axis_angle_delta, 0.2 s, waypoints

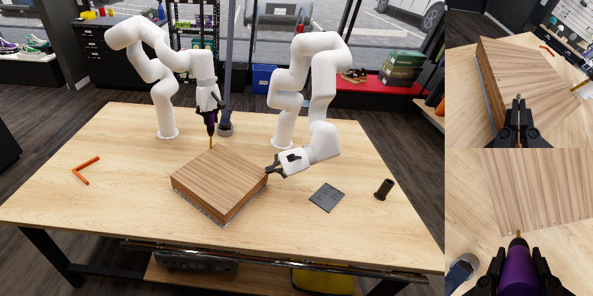R 273 -44 262, 16 13 -98, 68 -73 1, 36. L 437 226 143, 24 -91 -34, -77 -39 50, 2. Camera 1147 87 807, -78 -7 -63, -11 99 3

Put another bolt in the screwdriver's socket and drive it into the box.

right position: -0.1 -0.2 -0.6; rotation: -0.85 0.51 -0.10 0.6; gripper: 0.0
left position: -0.2 -4.5 1.1; rotation: -0.49 -0.84 -0.23 15.4; gripper: 0.0
